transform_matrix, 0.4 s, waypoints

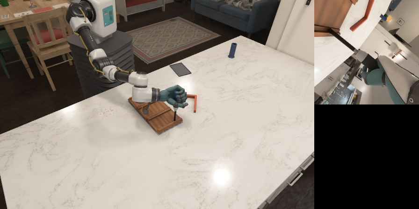R 787 -266 177, 100 0 -7, 0 99 -10, 0, tips 35 62 104, 20 36 70, 5 35 70, -9 31 65, -23 35 56. Base. Camera 1077 -949 832, -42 62 -67, 83 55 -1
matrix: -0.071 -0.003 0.997 0.787 -0.101 0.995 -0.004 -0.266 -0.992 -0.101 -0.071 0.177; gripper: 0.000; thumb: 0.035 0.062 0.104; index: 0.020 0.036 0.070; middle: 0.005 0.035 0.070; ring: -0.009 0.031 0.065; little: -0.023 0.035 0.056
base: 0.000 0.000 0.000

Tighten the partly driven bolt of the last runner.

matrix: -0.033 0.004 0.999 0.781 -0.303 0.953 -0.014 -0.233 -0.952 -0.304 -0.030 0.175; thumb: 0.034 0.064 0.102; index: 0.020 0.046 0.055; middle: 0.005 0.044 0.057; ring: -0.011 0.042 0.055; little: -0.020 0.043 0.052
